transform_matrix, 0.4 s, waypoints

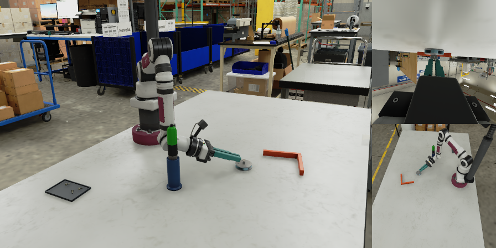R 418 -81 39, 73 59 -35, -62 79 3, 6. Camera 748 -943 504, -49 80 -35, 86 51 -3
matrix: -0.290 -0.618 0.731 0.418 -0.195 0.786 0.587 -0.081 -0.937 0.028 -0.348 0.039; gripper: 0.006

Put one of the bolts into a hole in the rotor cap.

matrix: -0.281 -0.616 0.736 0.418 -0.193 0.787 0.585 -0.081 -0.940 0.022 -0.340 0.035; gripper: 0.000
